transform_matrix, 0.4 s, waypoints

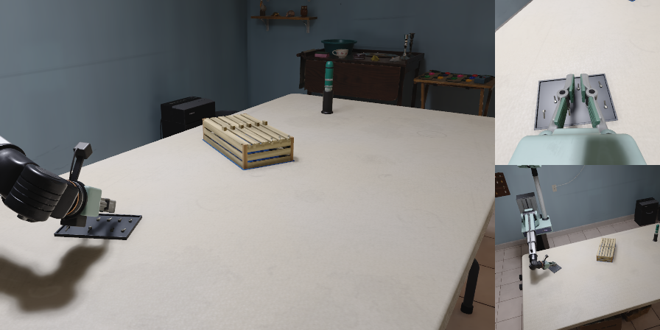R 671 154 42, -34 79 -50, 92 39 0, 10. Base. Camera 1403 -390 449, -53 77 -35, 82 57 -1
matrix: -0.198 0.919 -0.341 0.671 0.461 0.395 0.795 0.154 0.865 0.000 -0.502 0.042; gripper: 0.010
base: 0.000 0.000 0.000

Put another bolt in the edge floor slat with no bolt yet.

matrix: -0.198 0.919 -0.340 0.672 0.463 0.394 0.794 0.153 0.864 0.000 -0.503 0.021
